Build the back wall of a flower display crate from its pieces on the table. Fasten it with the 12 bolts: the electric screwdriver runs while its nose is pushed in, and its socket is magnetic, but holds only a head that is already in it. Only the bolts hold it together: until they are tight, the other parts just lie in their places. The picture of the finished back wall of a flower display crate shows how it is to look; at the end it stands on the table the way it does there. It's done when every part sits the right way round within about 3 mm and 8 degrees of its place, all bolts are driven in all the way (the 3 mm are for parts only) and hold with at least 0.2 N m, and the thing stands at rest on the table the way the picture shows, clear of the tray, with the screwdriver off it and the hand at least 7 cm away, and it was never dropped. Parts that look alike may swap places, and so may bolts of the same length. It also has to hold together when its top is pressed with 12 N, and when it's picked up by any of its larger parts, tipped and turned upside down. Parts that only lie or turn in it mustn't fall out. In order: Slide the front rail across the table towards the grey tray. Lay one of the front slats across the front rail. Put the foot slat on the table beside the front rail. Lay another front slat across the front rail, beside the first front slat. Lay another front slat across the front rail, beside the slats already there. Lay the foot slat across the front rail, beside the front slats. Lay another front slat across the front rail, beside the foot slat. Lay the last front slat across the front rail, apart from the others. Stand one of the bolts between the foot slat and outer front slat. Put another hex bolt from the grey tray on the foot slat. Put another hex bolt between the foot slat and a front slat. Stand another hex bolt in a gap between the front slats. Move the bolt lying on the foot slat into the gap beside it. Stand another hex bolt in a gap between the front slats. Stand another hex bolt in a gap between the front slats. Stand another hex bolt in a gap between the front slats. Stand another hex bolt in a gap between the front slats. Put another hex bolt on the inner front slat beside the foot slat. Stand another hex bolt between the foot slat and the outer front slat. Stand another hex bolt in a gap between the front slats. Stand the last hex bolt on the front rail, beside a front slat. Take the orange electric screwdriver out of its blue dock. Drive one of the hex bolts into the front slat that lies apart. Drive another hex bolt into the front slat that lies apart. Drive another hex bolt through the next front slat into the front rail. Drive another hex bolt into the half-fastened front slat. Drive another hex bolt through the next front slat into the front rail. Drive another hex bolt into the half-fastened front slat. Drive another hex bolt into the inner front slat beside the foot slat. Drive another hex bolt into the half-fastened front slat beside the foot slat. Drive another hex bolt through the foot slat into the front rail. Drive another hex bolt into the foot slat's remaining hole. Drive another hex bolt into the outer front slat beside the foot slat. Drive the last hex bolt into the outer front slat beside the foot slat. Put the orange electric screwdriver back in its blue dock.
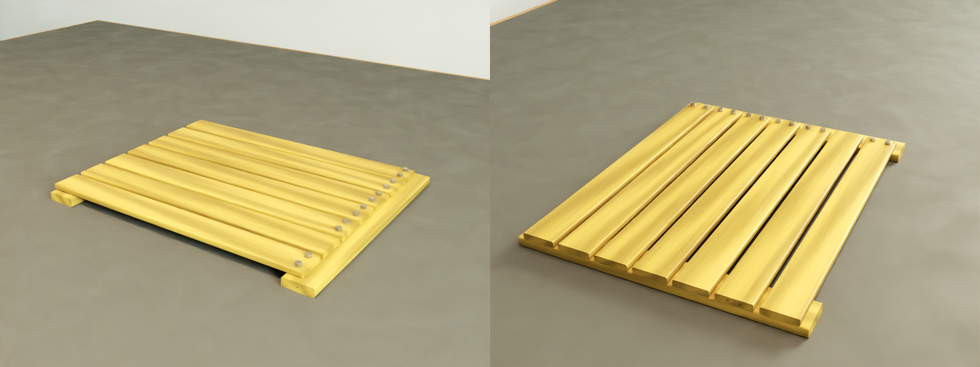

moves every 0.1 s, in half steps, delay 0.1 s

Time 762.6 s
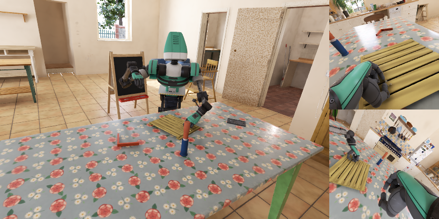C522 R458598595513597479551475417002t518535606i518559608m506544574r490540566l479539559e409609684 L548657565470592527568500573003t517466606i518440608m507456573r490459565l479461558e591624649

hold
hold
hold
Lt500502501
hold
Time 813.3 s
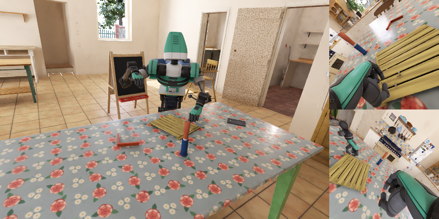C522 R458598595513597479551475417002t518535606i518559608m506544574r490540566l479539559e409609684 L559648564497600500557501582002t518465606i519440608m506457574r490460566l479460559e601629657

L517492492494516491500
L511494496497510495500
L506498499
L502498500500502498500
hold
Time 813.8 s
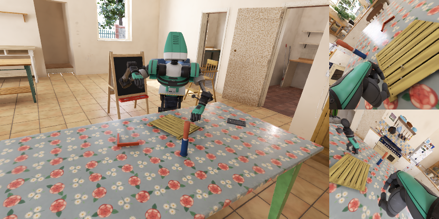C522 R458598595513597479551475417002t518535606i518559608m506544574r490540566l479539559e409609684 L564646562504600496568500574002t518465606i519440608m506457574r490460566l479460559e603626655

hold
hold
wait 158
L498500502500498502500
L495502503501496504500
L491504504503490505500
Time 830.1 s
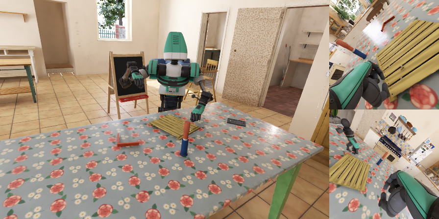C522 R458598595513597479551475417002t518535606i518559608m506544574r490540566l479539559e409609684 L563646562504600496567500574002t518465606i519440608m506457574r490460566l479460559e603626655

L483506506506484507500
L475508509506478511500
L470512514507474515500
L468514515510470518500
L466514515510468518500
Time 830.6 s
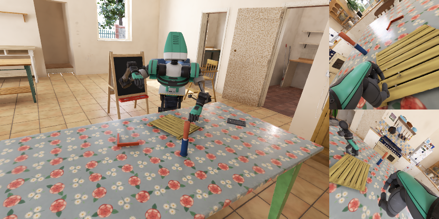C522 R458598595513597479551475417002t518535606i518559608m506544574r490540566l479539559e409609684 L557649565494600502552502585002t518465606i519440608m506457574r490460566l479460559e601630657

L466512515510470516500
L470510514509476514500
L478508511506480511500
L485506507504486507500
L491504504503492504500
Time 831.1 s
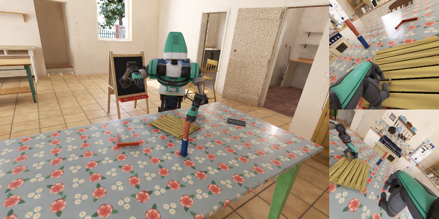C522 R458598595513597479551475417002t518535606i518559608m506544574r490540566l479539559e409609684 L549652568480598506531501595002t518465606i519440608m506457574r490460566l479460559e596635661

hold
hold
L500500502
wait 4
L500502500
L500506500
L500512500
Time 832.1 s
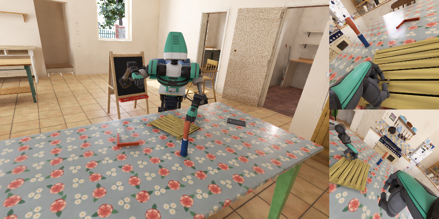C522 R458598595513597479551475417002t518535606i518559608m506544574r490540566l479539559e409609684 L548653569479598506529500596002t518465606i519440608m506457574r490460566l479460559e595636662

L500516500
L500518500
L500516500
L500512500
L500508500
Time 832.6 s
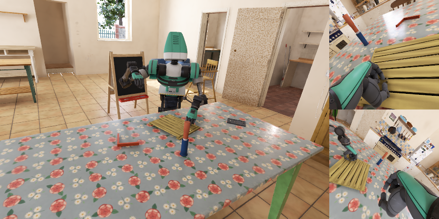C522 R458598595513597479551475417002t518535606i518559608m506544574r490540566l479539559e409609684 L548657569479598506529500596002t518465606i519440608m506457574r490460566l479460559e595637663

hold
L500502502
hold
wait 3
Lt500501501
hold
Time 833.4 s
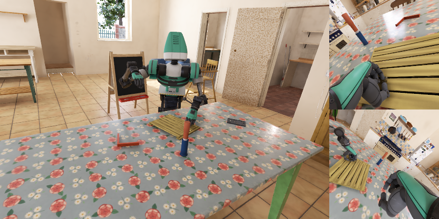C522 R458598595513597479551475417002t518535606i518559608m506544574r490540566l479539559e409609684 L548658569479598506529500596001t518465606i519440607m506457574r490460566l479460559e595637663

hold
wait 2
Lt500498499i500503499m500500499r500500499
Lt500496498i500505498m500500497r500500497l500500498
Lt501495498i501505498
Li501504498m500500497r500500497l501500497
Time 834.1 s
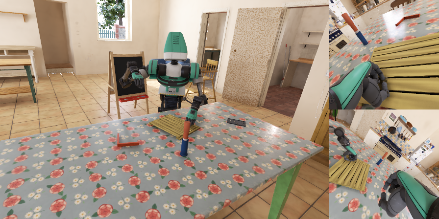C522 R458598595513597479551475417002t518535606i518559608m506544574r490540566l479539559e409609684 L548658569479598506529500596000t518463605i519443607m507456573r490460565l479460559e595637663

Lt500497499m500500497r500500497
L500500500i500502500m500500497r500500497l501499498
Lt500497499m500500497r500500497l500500498
L500502500i500503499m500500497r500500497l500500498
Lt500497500m500500497l500500498
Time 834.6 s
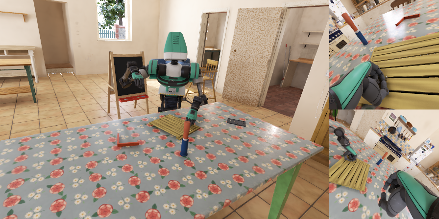C522 R458598595513597479551475417002t518535606i518559608m506544574r490540566l479539559e409609684 L548658569479598506529500596000t518460604i519446606m507456568r490460560l479460555e595637663

Lt500498500i500502500m500500497r500499497l500500498
Lt500499500i500501500m500499498r500499498l500499498
Lt500498499i500503499r499499499
Lt500497498i501504498r499498499
L500502500t500496498m500499499l500499499
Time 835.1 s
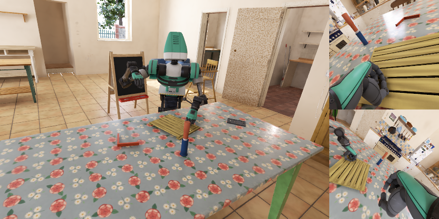C522 R458598595513597479551475417002t518535606i518559608m506544574r490540566l479539559e409609684 L548658569479598506529500596000t518460605i519446606m507456564r490459557l479459552e595637663

hold
Ll500499499
hold
hold
hold
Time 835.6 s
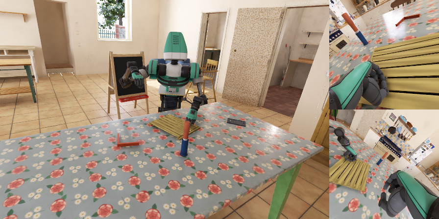C522 R458598595513597479551475417002t518535606i518559608m506544574r490540566l479539559e409609684 L548658569479598506528500596000t518460605i519446606m507455563r490457556l478458551e595637663

hold
hold
hold
hold
hold
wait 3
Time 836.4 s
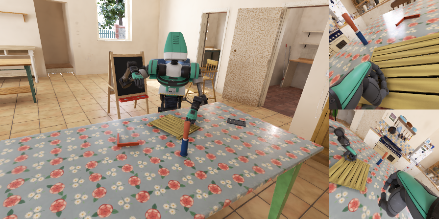C522 R458598595513597479551475417002t518535606i518559608m506544574r490540566l479539559e409609684 L548658569479598506528500596000t518460605i519446606m507455563r490457556l478458551e595637663

hold
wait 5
Lt501496499
hold
hold
hold
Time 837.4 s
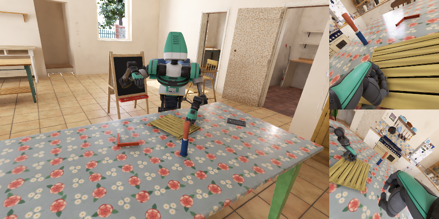C522 R458598595513597479551475417002t518535606i518559608m506544574r490540566l479539559e409609684 L548658569479598506528500596000t518459605i519446606m507455563r490457556l478458551e595637663

hold
hold
hold
hold
hold
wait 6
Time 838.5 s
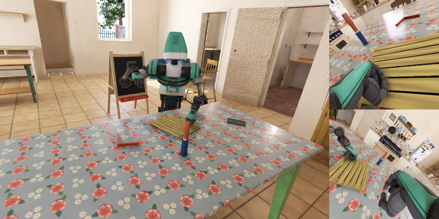C522 R458598595513597479551475417002t518535606i518559608m506544574r490540566l479539559e409609684 L548658569479598506529500596000t518459605i519446607m507455563r490457556l478458551e595637663

hold
hold
hold
hold
hold
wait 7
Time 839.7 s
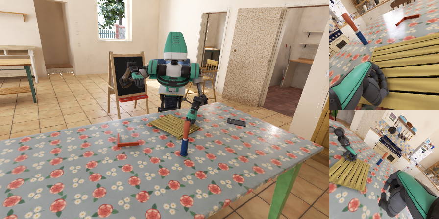C522 R458598595513597479551475417002t518535606i518559608m506544574r490540566l479539559e409609684 L548658569479598506529500596000t518459605i519446607m507455563r490457556l478458551e595637663

hold
hold
hold
hold
hold
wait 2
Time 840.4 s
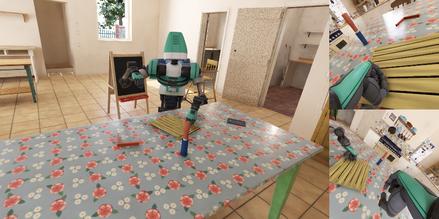C522 R458598595513597479551475417002t518535606i518559608m506544574r490540566l479539559e409609684 L548658569479598506529500596000t518459605i519446607m507455563r490457556l478458551e595637663

Li500505498
hold
hold
hold
hold
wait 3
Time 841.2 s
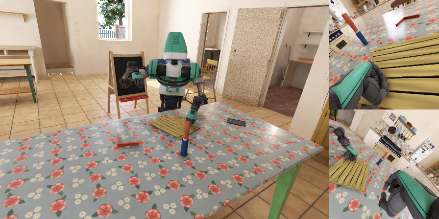C522 R458598595513597479551475417002t518535606i518559608m506544574r490540566l479539559e409609684 L548658569479598506529500596000t518459605i519447607m507455563r489457556l479458551e595637663

L500500502
hold
L500494500
L500484500
L500474498i501504497
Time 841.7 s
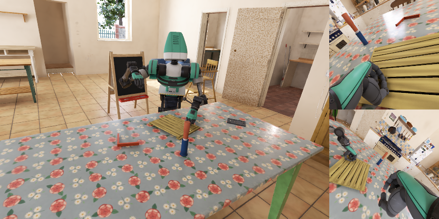C522 R458598595513597479551475417002t518535606i518559608m506544574r490540566l479539559e409609684 L548658569479598506529500596000t518459605i519447607m507455563r489457556l479458551e595637663

L501470496500502502500
L505472493500506502500
L508476488503508504500
L511484485503512505500t500496498
L513494483504518507500
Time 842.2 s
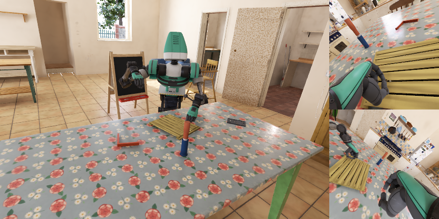C522 R458598595513597479551475417002t518535606i518559608m506544574r490540566l479539559e409609684 L549651568478597507531500595000t519459605i519447607m507455563r489457556l479458551e595634660

L515502483504522507500
L514504481504522509500
L514508479504522509500
L512510479506522507500
L512510481506522507500
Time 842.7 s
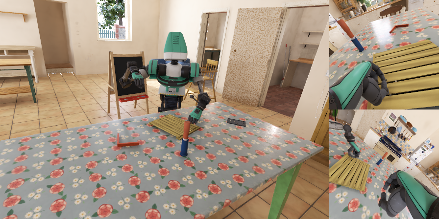C522 R458598595513597479551475417002t518535606i518559608m506544574r490540566l479539559e409609684 L552651563473595516547499588000t518459605i519447607m507455563r489457556l479458551e595628653

L514508481504522509500
L513506483504520507500
L511504485503516505500i501505497
L508502490501512504500
L505500493501508504500
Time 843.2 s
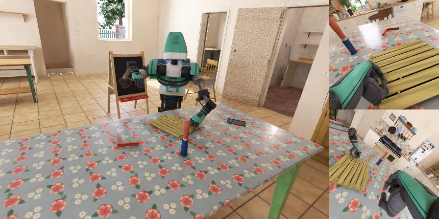C522 R458598595513597479550475417002t518535606i518559608m506544574r490540566l479539559e409609684 L555653558470592526565499576000t518459605i519447607m507455563r489457556l479458551e592616645

hold
hold
hold
hold
hold
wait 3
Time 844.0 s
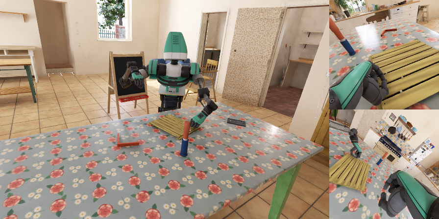C522 R458598595513597479551475417002t518535606i518559608m506544574r490540566l479539559e409609684 L556653557470591528568500573000t518459605i519447607m507455563r489457556l479458551e591613643

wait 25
Li501505496
hold
hold
hold
hold
hold
hold
hold
L498500502
L495502503
L491508508
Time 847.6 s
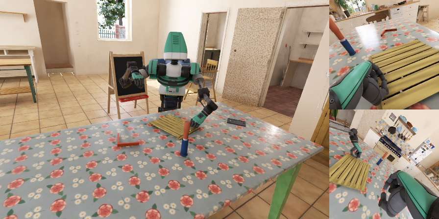C522 R458598595513597479551475417002t518535606i518559608m506544574r490540566l479539559e409609684 L556653557470591528568500573000t518459605i519447607m507455563r489457556l479458551e591613643

L488510513
L488512513
L491512508
L495510503
L498506500500500498500t500497499i501505497
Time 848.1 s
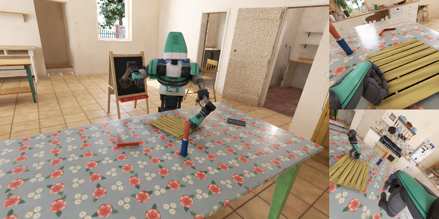C522 R458598595513597479551475417002t518535606i518559608m506544574r490540566l479539559e409609684 L553656560470591528568500573000t518459605i519447607m507455563r489457556l479458551e591617645

L500504500t500499500i501502499
Lt500501500i500499500
hold
Lt500502500i499498500
Lt500502500i500497500m500501502r500501502l500501502
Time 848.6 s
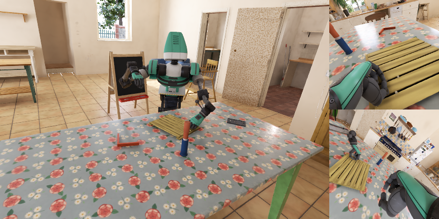C522 R458598595513597479551475417002t518535606i518559608m506544574r490540566l479539559e409609684 L553658560471592528568499574000t518460605i519446607m507455563r489457556l479458551e591617645

Lt500503501i500497501m500500503r500501505l500502505
Lt499502501m500501507r501502506l500503505
Lt499502501i499498501r500502506l500502505
Lt499504500i499496500m500500506r500501504l500501504
Li499497500m500500504
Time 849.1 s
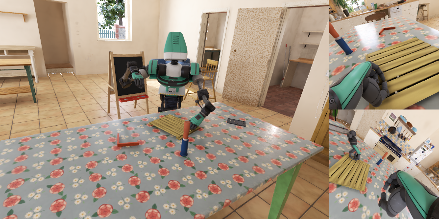C522 R458598595513597479551475417002t518535606i518559608m506544574r490540566l479539559e409609684 L553657560471592528568499573000t518463606i519443608m507456569r490459562l479461556e591617645

Lm500500502
Li500499500
hold
hold
hold
